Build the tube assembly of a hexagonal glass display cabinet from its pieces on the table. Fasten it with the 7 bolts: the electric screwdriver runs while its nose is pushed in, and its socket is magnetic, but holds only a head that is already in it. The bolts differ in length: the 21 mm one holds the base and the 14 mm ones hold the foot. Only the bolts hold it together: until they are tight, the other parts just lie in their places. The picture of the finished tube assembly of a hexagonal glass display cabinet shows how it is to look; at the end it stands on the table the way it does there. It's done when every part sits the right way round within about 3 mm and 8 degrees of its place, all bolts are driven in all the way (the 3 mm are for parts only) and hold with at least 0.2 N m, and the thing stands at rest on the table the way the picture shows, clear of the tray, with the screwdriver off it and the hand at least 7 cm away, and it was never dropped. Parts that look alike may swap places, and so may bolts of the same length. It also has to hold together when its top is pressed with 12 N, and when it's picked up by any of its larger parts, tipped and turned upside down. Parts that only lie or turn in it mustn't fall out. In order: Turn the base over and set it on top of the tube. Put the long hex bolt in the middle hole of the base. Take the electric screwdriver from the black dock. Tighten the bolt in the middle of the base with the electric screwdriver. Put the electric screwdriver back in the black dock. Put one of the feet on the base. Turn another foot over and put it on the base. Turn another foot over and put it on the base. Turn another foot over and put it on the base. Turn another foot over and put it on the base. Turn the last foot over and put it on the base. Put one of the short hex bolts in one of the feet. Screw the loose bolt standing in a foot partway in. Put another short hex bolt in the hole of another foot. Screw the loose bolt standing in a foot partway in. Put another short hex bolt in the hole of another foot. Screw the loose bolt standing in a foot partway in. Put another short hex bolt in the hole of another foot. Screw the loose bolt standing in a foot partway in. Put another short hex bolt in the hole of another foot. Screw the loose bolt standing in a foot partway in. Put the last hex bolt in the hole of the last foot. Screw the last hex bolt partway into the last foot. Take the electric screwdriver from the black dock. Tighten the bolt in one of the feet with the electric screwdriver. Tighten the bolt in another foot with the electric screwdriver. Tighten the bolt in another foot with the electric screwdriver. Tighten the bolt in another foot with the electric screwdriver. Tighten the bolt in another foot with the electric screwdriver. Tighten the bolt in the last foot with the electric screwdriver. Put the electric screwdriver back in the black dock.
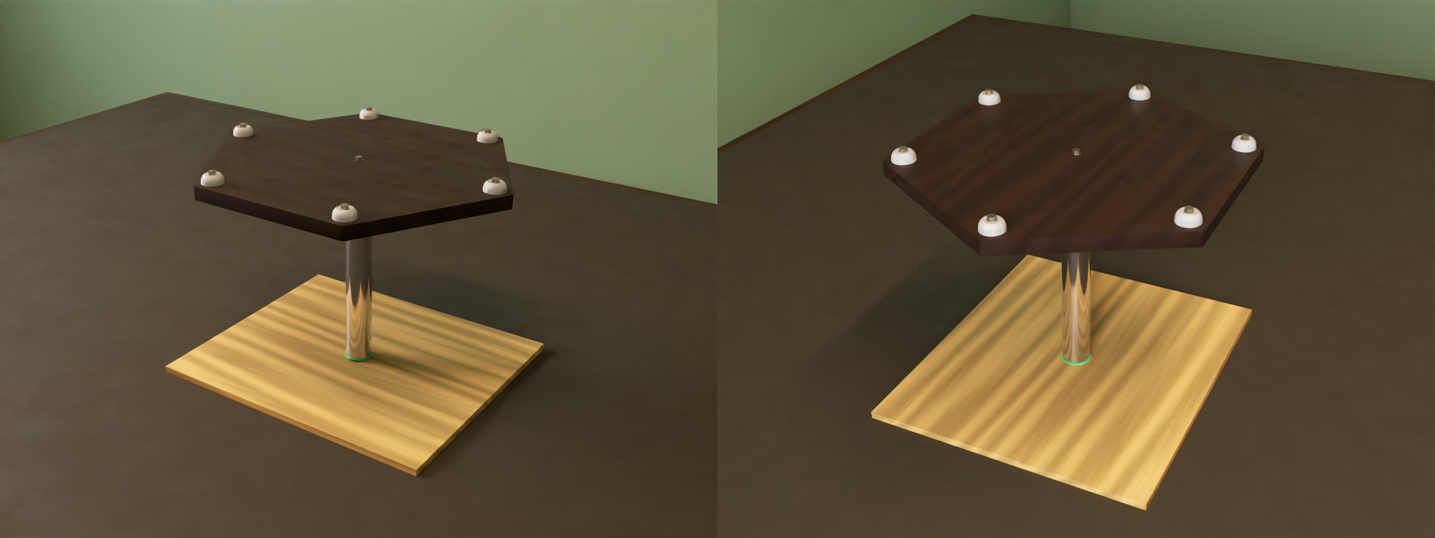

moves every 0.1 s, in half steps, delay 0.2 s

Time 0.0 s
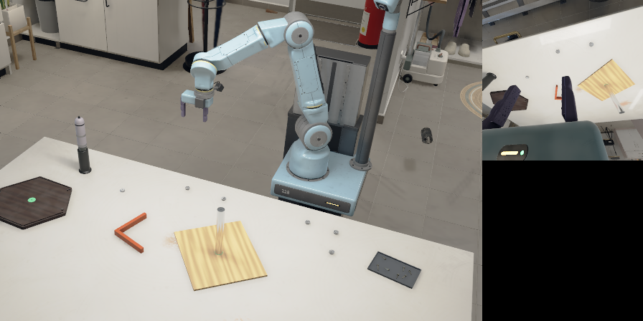C534 R485750681500600500594500465072e558667693

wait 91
B500496500
B500489500
B500482500
B500475500
B500469500
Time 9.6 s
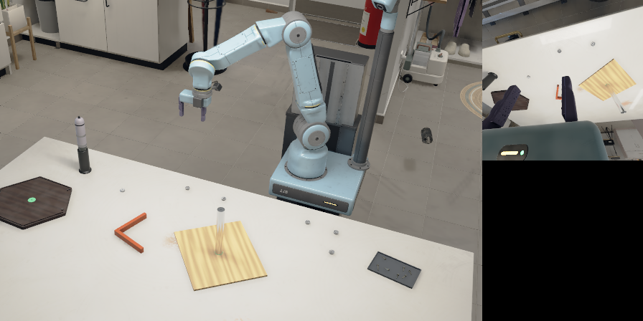C534 R482750682500600500594500465072e557667694

B500463500
B500458500
B500453500
B500448500
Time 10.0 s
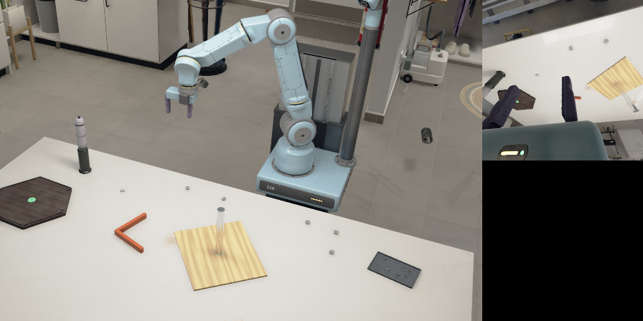C534 R468750687500600500594500465072e544667699

B500443500
B500440499
B500436499
B500433500
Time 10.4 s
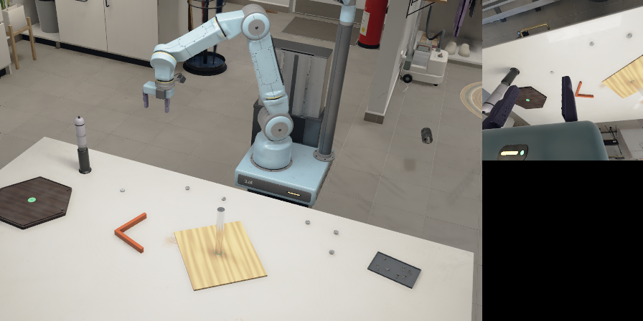C534 R447750695500600500594500465072e524667706

B500431500
B500430500
B500430500
B500431500
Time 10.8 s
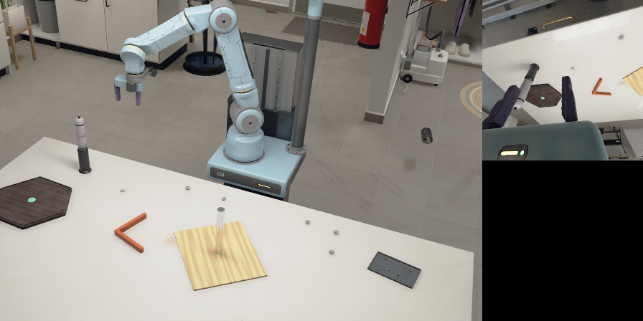C534 R419750706500600500594500465072e496667716

B500431500
B500432500
B500432500
B500436499
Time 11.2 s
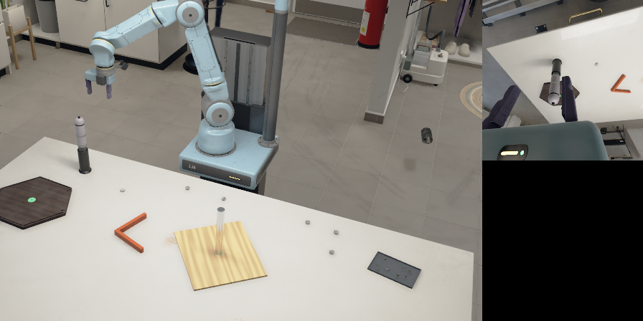C534 R391750716500600500594500465072e468667727

B500439499
B501442500
B501446500
B500452500
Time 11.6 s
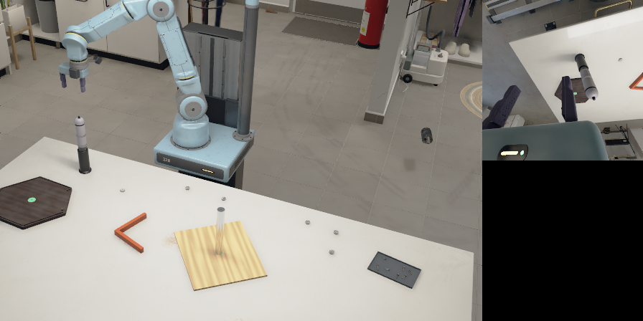C534 R365750726500600500594500465072e442667737

B500458500
B500463500
B500469500
B500475500
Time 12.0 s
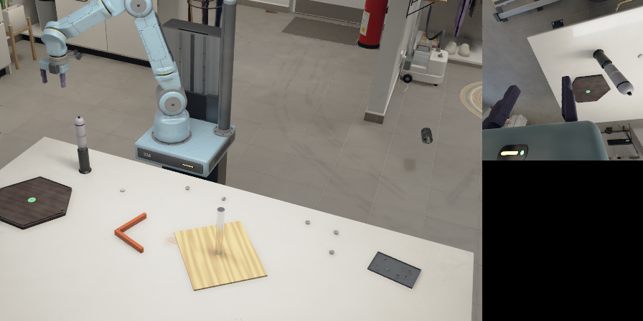C534 R346750733500600500594500465072e421667744

B500482500
B500488500
hold
hold
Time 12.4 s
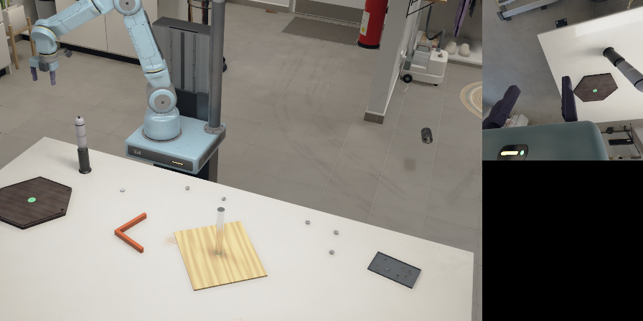C534 R336750736500600500594500465072e411667748

hold
hold
hold
hold
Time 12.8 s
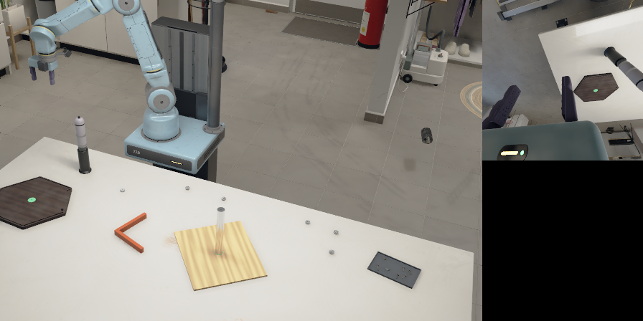C534 R336750737500600500594500465072e410667748

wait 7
R501500498
R501504489500498500500
R504512475500494500500
R509522455497488501500
R512530436497482501500
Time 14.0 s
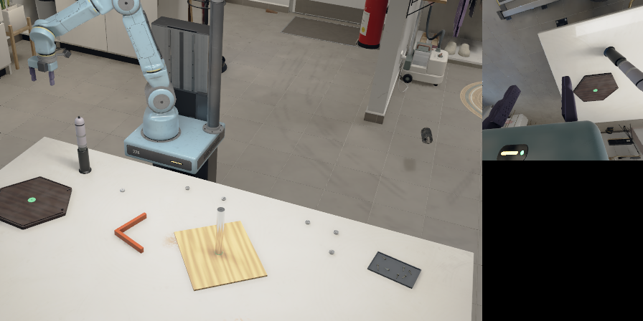C534 R336751735500600500594500466072e410667748

R515538422497478501500
R519546410497476501500
R520546408496476500500
R518544408496476500500
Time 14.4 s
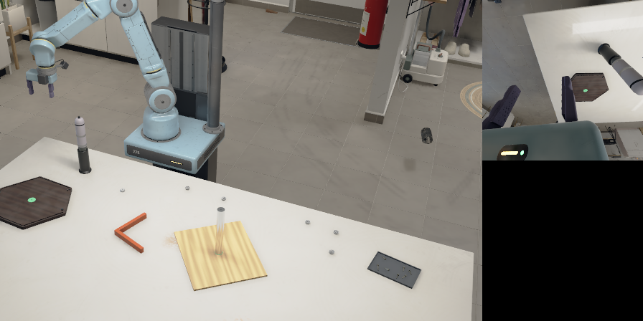C534 R339758720500600498598500480072e407668745

R517544409497476501500
R518546408496476500500
R519546406496476500500
R517546409496476500500
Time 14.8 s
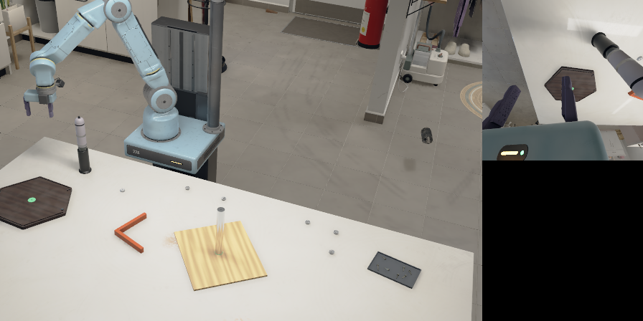C534 R343768700500600496600500498072e401670738

R517546405496476500500
R516546407496476500500
R517544409496476500500
R517546409496476500500
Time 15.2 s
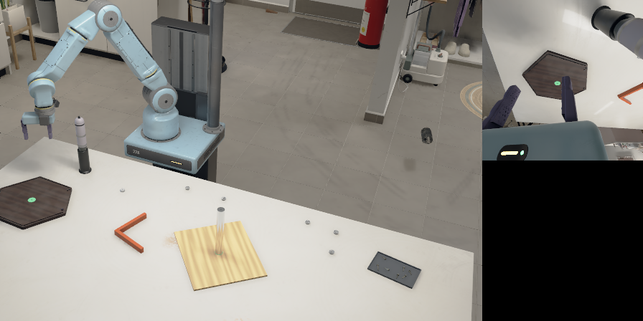C534 R346778680502600493599499516072e394676728

R515546410496476500500
R516546408496476500500
R518548408496476498500
R520546408496476498500
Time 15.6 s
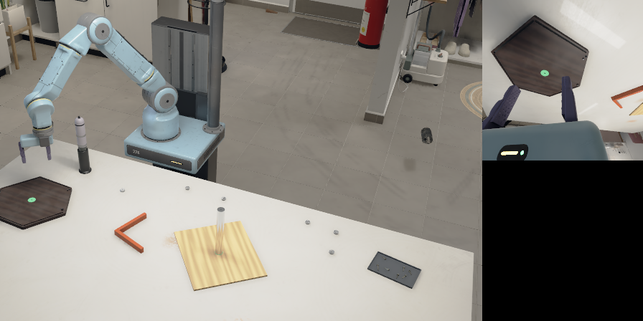C534 R349788660504600491594500534072e387684716

R519544410496476500500
R519544415496478500500
R518540428498482499500
R516534441498486499500
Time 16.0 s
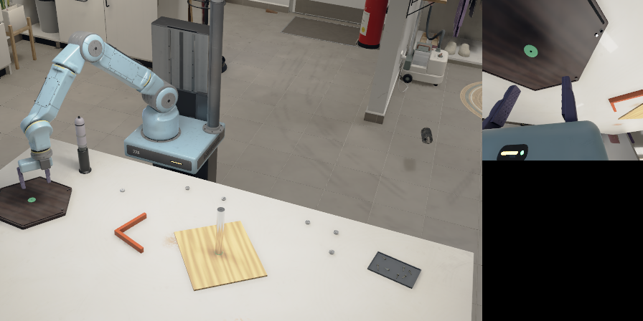C534 R353798640507599489586500551072e382696703

R512522461
R508514481
R504506493
R501502498500498500500
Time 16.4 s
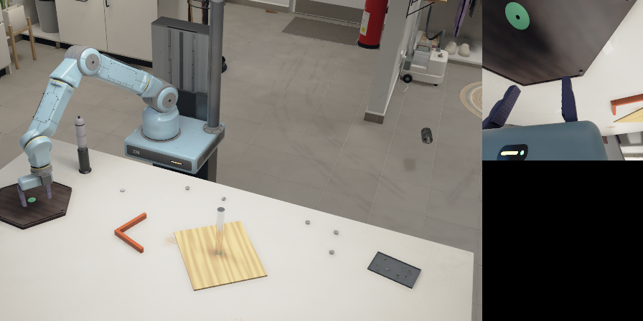C534 R356804629508599489582500558072e380705694

hold
hold
hold
hold
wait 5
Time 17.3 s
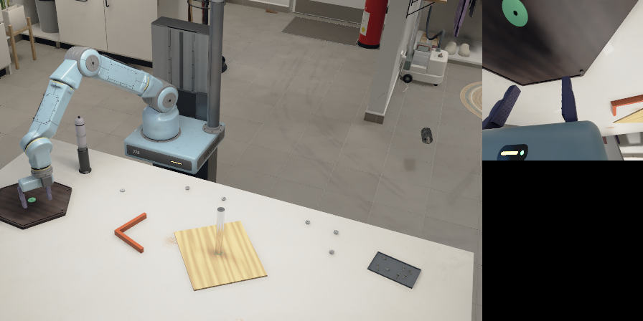C534 R357805629508599489581500559072e380705693

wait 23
R501500498
R508504489
R517510477
R530516462500502500500
R537520452
R535528453
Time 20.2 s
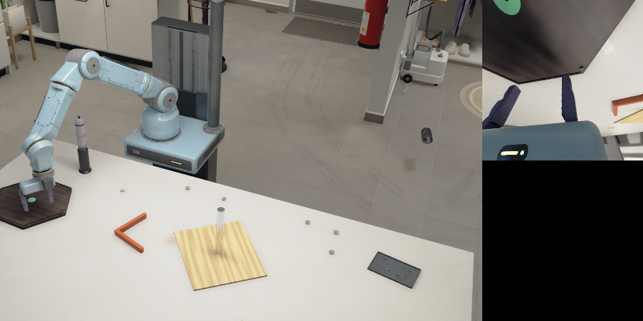C534 R359806625508599489581500558072e381707691

R525536466
R512536482
R503532495
R494522506
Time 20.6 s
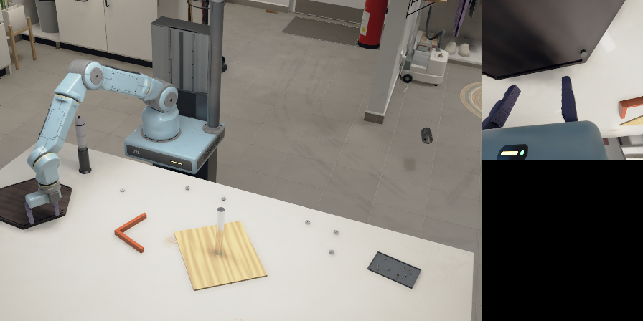C534 R366813616508599489582499558072e384713684

R492514511
R486506513499504502500
R480502516501506503500
R471502525505510503500
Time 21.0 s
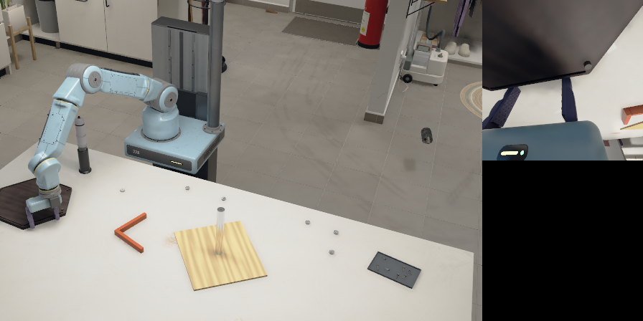C534 R364817618508599489582500557072e383716682

R460502533505514503500
R454502539504518502500
R448500545502522501500
R447500547501524498500
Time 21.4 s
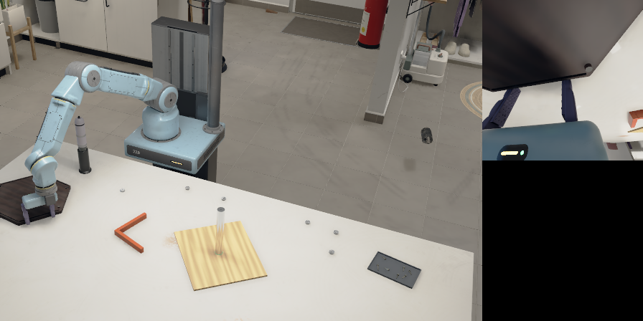C534 R359817622505599490585501552072e382715684

R449502548501522498500
R449504552503524499500
R451504553504524500500
R454502555503524499500
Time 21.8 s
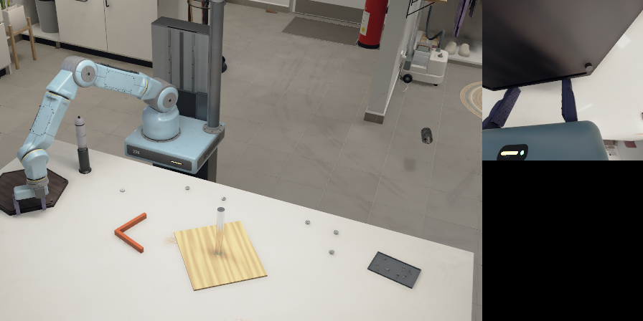C534 R348817631504599489592500539072e377713689

R457502554503524499500
R462500552503524499500
R467502548503522499500
R474502540501516498500
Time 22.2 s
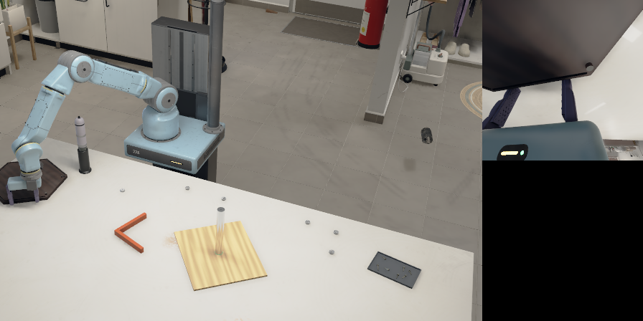C534 R340817642502599489597500525072e374711695

R482502529500512500500
R490502518
hold
hold
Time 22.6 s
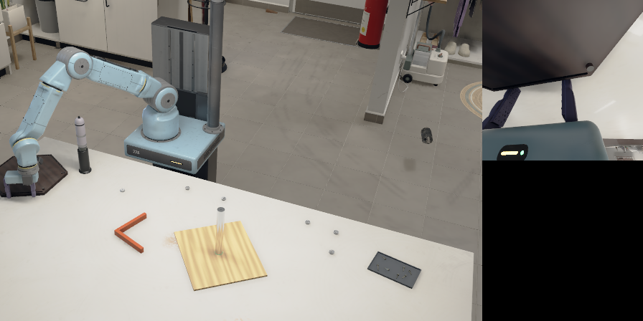C534 R335817648501599489599501516072e371709699

hold
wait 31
R498500508501504498500
R494500515501506498500
R486502531501512498500
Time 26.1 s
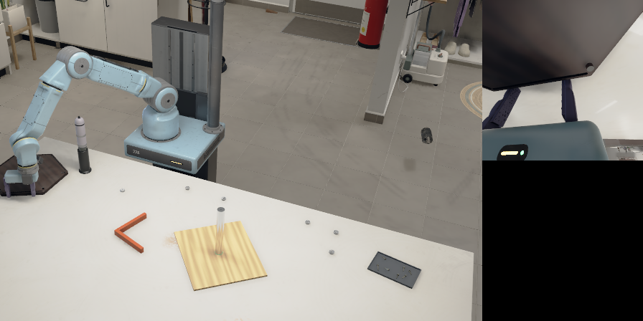C534 R335817649501599489599501515072e371709699

R479502543501516498500
R475502555503520499500
R476504557503522499500
R477504560503522499500
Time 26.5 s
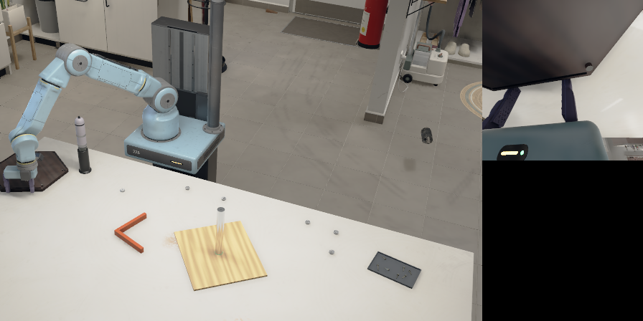C534 R332817655501599489600500508072e370708702

R477502563501522498500
R480502562501522498500
R484502564501522498500
R486502563500522500500
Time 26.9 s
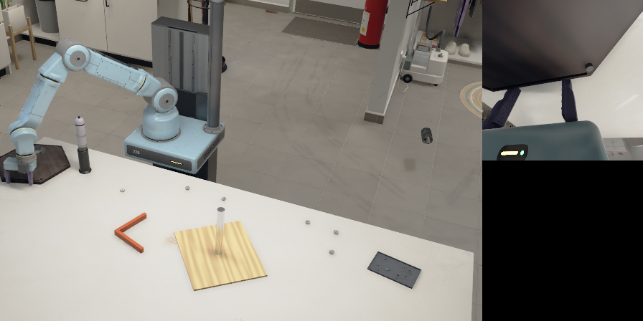C534 R327817667499599489600500494072e368706707

R487500566501522498500
R488502564501522498500
R492500561501522498500
R496500566503520499500
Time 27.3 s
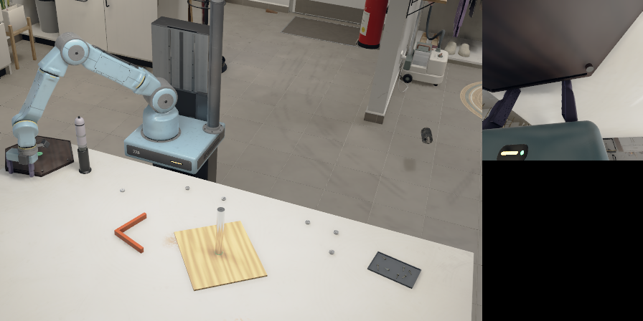C534 R324818680498599489598500480072e366703714

R500502564503518499500
R505504557501514498500
R509502555501510498500
R508500543
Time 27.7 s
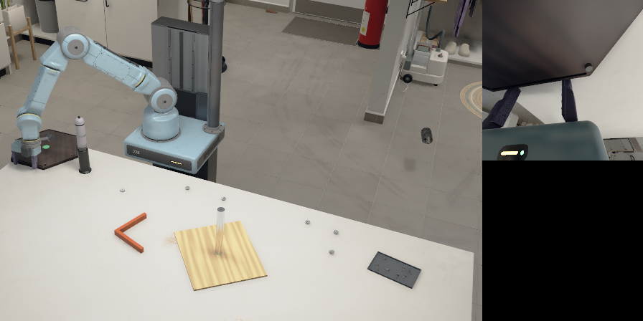C534 R323818692496599490595500468072e366700720

R509500525500504500500
R506502515
R505502507499502497500
hold
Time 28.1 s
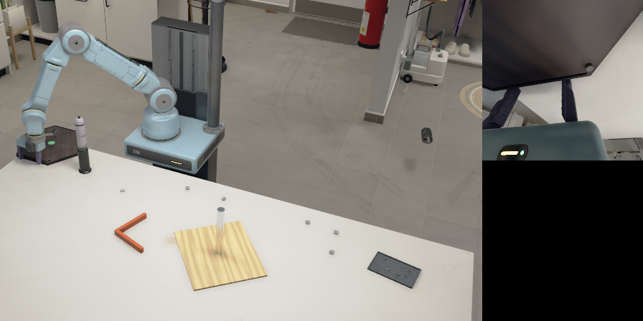C534 R325817699496599490594501465072e366698725

hold
hold
hold
hold
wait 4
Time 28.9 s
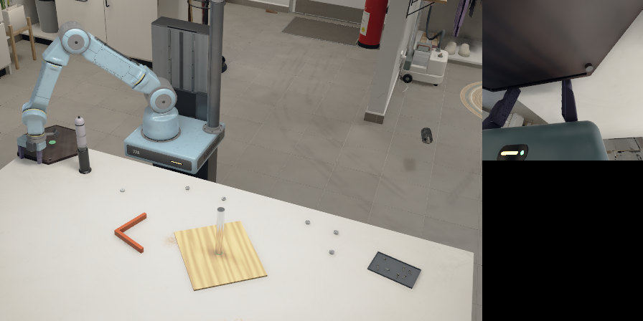C534 R325817700496599490594500465072e365698726

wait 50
R499498497
R498494495
R499488493
R500482496500500500472
R502474505499502497500
R506466515497506494500
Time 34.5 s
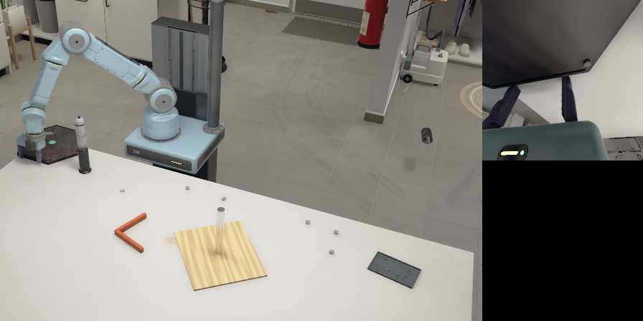C534 R325816699497599490593499464072e366697726

R510458533491514491500
R514452553486524483500
R521452570482530479500
R525452580477534476500
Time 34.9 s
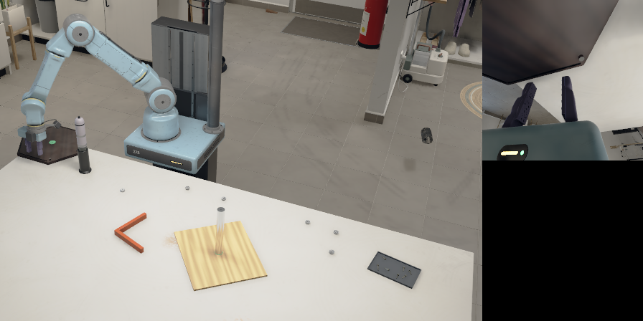C534 R327808704501599486590493457044e369692732

R526458587473536474500
R523466588472538476500
R522476585469540474500
R523484583466540475500
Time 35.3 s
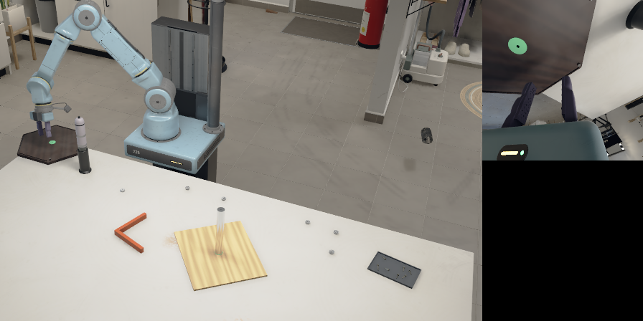C534 R332798722512594467573469439044e372686753

R520492581464540474500
R522496578460540476500
R517502569459538480500
R516504568459538480500
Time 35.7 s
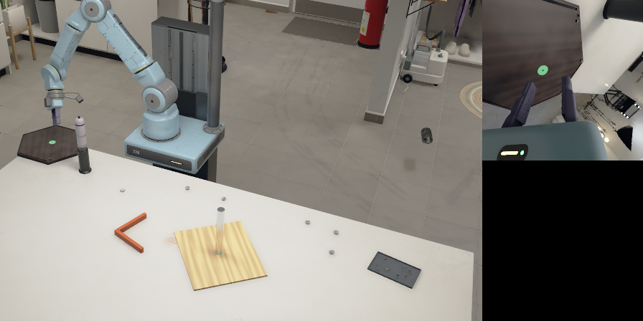C534 R337795740514579440545442433044e375687776

R512506561457536483500
R510508558456536485500
R509508555453536486500
R510506553451536489500
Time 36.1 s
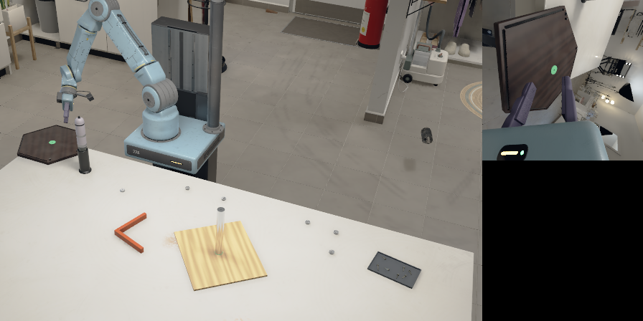C534 R340796753502554416519417447044e377695799

R507506549451534494500
R505506546453534495500
R504510543459530496500
R504512534467524498500
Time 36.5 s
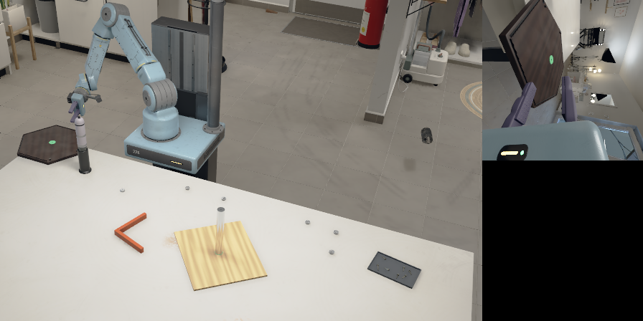C534 R342797764481522404502403477044e383709821

R502512522478516499500e512550536
R501512512487508500500e497528514
R501508503
hold
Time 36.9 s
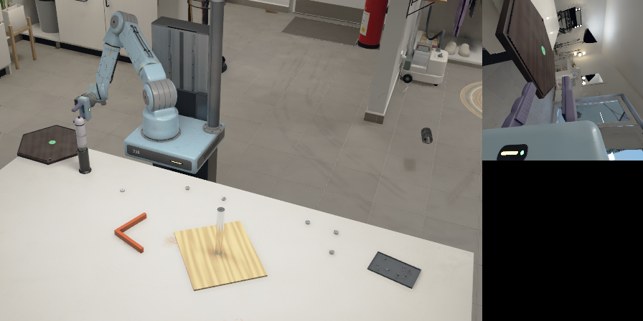C534 R343799771465501406499400499044e389724834

hold
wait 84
R500502500
R498510499
R497518496
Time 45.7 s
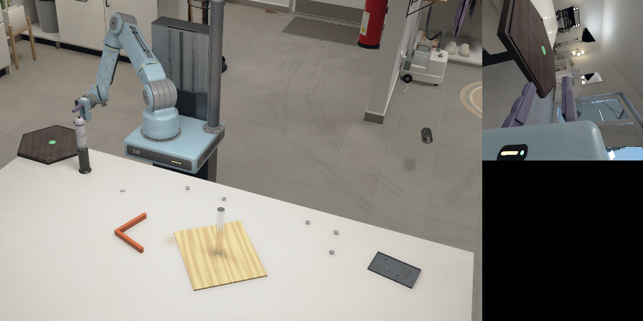C534 R343800771465500406499400500044e388725834

R498530492
R498540487
R495544479
R492540473500498500500
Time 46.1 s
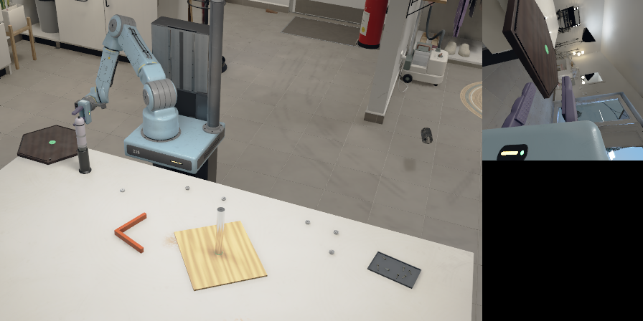C534 R342804770465500406500400500044e387729835

R489530467
R486520463
R484510457
R485504456
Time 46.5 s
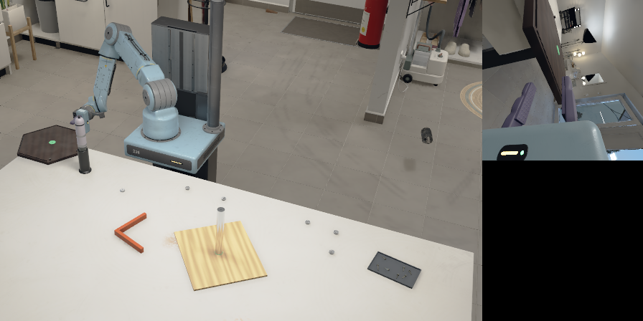C534 R341812765466500406500400500044e381737835

R487502457
R488502459
R489504467
R489504474
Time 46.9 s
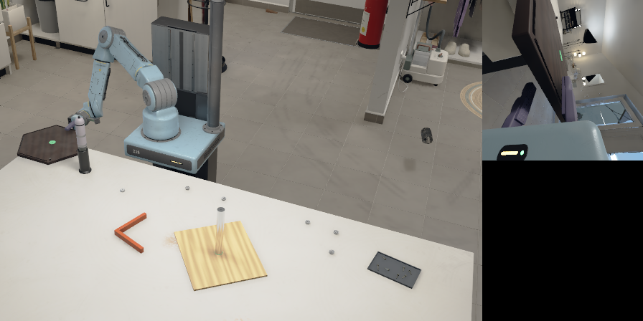C534 R337814755466500406500400500044e375740832

R492504482
R497504489
hold
R500502500
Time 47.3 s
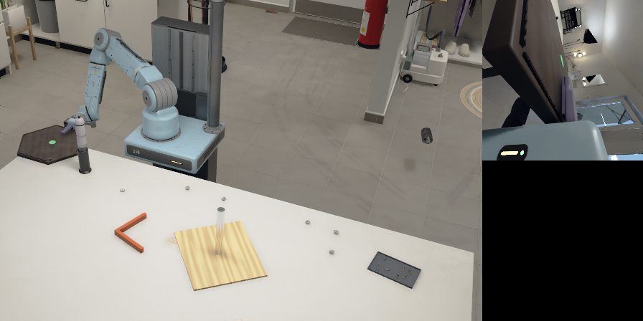C534 R335815749466500406499400500044e372742829

R500502500500500500460
R500502500500500500460
R500500500500500500460
R500500500500500500469
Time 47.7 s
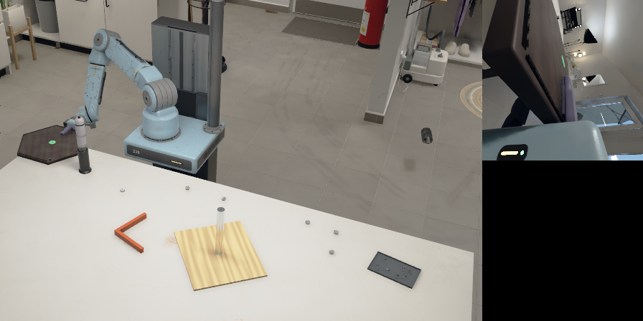C534 R335815749466500406500400500044e371743829

hold
hold
hold
hold
